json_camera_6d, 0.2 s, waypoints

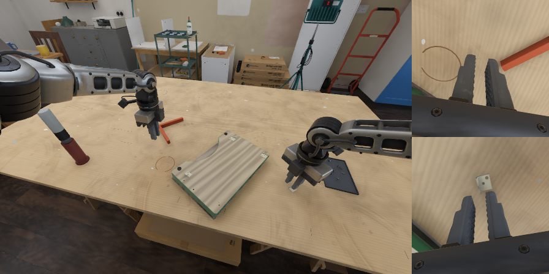R 278 146 510, 0 75 66, 46 59 -67, 15. L -196 -9 615, -3 77 64, 24 -62 75, 14. Base. Head 4 42. Camera 488, 0 -74 -67
{"right": {"position": [0.278, 0.146, 0.510], "rotation": [0.889, -0.303, 0.342, 0.457, 0.590, -0.666], "gripper": 0.015}, "left": {"position": [-0.196, -0.009, 0.615], "rotation": [-0.970, -0.179, 0.163, 0.240, -0.617, 0.750], "gripper": 0.014}, "base": [0.000, 0.000, 0.000], "head": [0.069, 0.732]}

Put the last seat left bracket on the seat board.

{"right": {"position": [0.278, 0.152, 0.515], "rotation": [0.889, -0.305, 0.343, 0.458, 0.590, -0.665], "gripper": 0.017}, "left": {"position": [-0.196, -0.009, 0.615], "rotation": [-0.971, -0.177, 0.162, 0.238, -0.617, 0.750], "gripper": 0.014}, "base": [0.000, 0.000, 0.000], "head": [0.067, 0.733]}
